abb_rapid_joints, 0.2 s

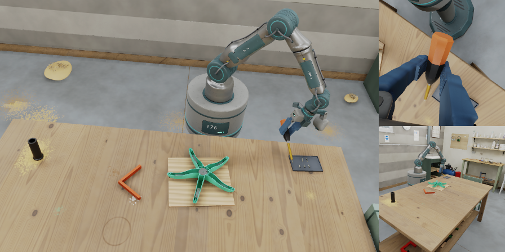R joints -60 31 112 -12 56 54, 280 351 93, 0 -36 -93, -27 90 -35, 31. Torso joints 110. Base. Camera 1503 -129 1283, -71 -1 -70, -6 100 6
MoveAbsJ [-60.4,31.4,111.6,-12.1,55.8,53.6], vmax, fine, tool0;
g_MoveTo 31.0;
Set_torso [110.0];
Set_base [0.0,0.0,0.0];

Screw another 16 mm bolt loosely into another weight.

MoveAbsJ [-58.7,27.8,115.9,-16.5,58.6,48.1], vmax, fine, tool0;
g_MoveTo 21.8;
Set_base [0.0,0.2,0.0];
